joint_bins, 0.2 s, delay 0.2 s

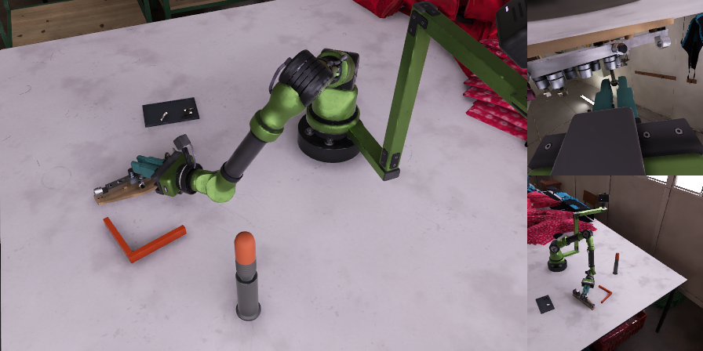R joints -52 57 -32 113 -109 64 -29, 482 -9 72, 67 -73 -13, 74 67 0, 11. Camera 510 875 858, -25 -67 -70, -93 35 -1

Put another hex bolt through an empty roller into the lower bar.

129 131 129 127 128 128 129 22
